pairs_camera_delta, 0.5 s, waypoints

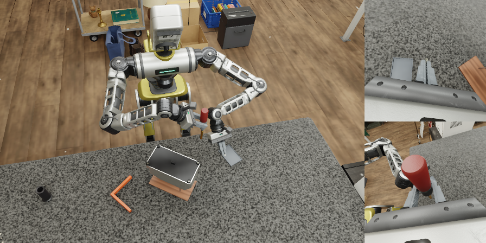R 90 3 1219, 76 26 59, 19 79 -59, 32. L 207 157 1403, 25 93 26, -91 31 -27, 2. Base. Camera 1316, 3 -61 -79

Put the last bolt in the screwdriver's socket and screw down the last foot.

R: position x=+0 y=-1 z=-1 rotation rx=+0.0 ry=+0.1 rz=+0.0 grip=-32 | L: position x=-30 y=-9 z=-18 rotation rx=-12.4 ry=+20.1 rz=+24.1 grip=-2 | base forward=+0 left=+0 turn_left=+0.0
